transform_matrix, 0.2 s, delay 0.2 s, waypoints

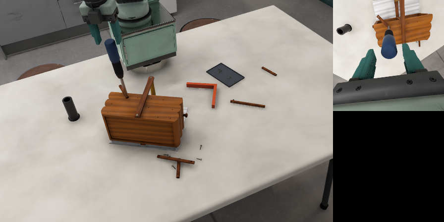R 368 -211 400, 2 6 -100, 54 84 6, 56. Camera 1240 -337 920, -67 22 -70, 39 92 -8
matrix: -0.839 0.544 0.019 0.368 0.544 0.837 0.057 -0.211 0.015 0.058 -0.998 0.400; gripper: 0.056

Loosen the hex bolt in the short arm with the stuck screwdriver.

matrix: -0.839 0.544 0.009 0.368 0.544 0.839 0.007 -0.209 -0.004 0.011 -1.000 0.357
